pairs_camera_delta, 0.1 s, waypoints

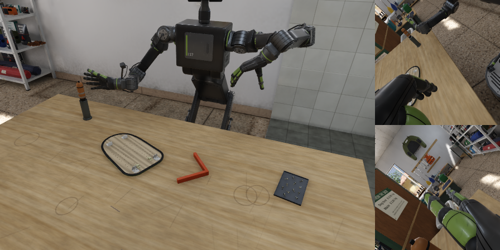R -514 -211 1338, -79 33 -52, -61 -42 67, 48, tips 69 88 87, 34 145 94, 6 156 99, -23 148 93, -49 123 82. L 255 -170 1098, 0 84 54, 93 20 -31, 96, tips 15 12 123, 21 -106 124, 4 -106 125, -13 -107 122, -28 -104 102. Base. Camera 728, 0 -84 -54

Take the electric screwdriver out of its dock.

R: position x=-13 y=+7 z=-13 rotation rx=-0.2 ry=-0.4 rz=+0.3 grip=-1 thumb thumb_x=+0 thumb_y=+0 thumb_z=-1 index index_x=+0 index_y=+1 index_z=-1 middle middle_x=+1 middle_y=+1 middle_z=-1 ring ring_x=+0 ring_y=-1 ring_z=+1 little little_x=+0 little_y=+0 little_z=+0 | L: position x=+0 y=+0 z=+0 rotation rx=-0.2 ry=+0.0 rz=+0.1 thumb thumb_x=+0 thumb_y=+0 thumb_z=+0 middle middle_x=+0 middle_y=+0 middle_z=+0 | base forward=+0 left=+0 turn_left=+0.0
